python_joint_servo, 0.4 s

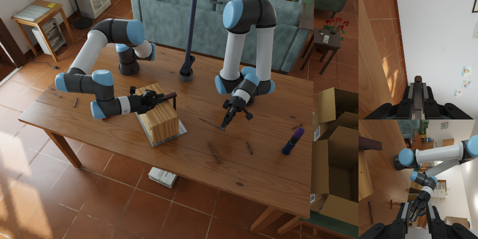R joints 14 40 48 23 35 -66, 545 43 353, -70 67 -24, -13 21 97, 26. L joints -34 -5 157 217 44 -107, 514 357 256, 92 -25 -30, 31 -3 95, 11. Camera 1204 376 1169, -57 -20 -80, -34 94 0
right.servo_j([0.244, 0.704, 0.834, 0.396, 0.609, -1.153])
right.gripper.move(0.026)
left.servo_j([-0.599, -0.079, 2.748, 3.785, 0.768, -1.864])
left.gripper.move(0.011)

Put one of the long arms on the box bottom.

right.servo_j([0.314, 0.849, 0.665, 0.117, 0.562, -1.419])
left.servo_j([-0.432, 0.108, 2.694, 4.233, 0.687, -1.628])
left.gripper.move(0.000)
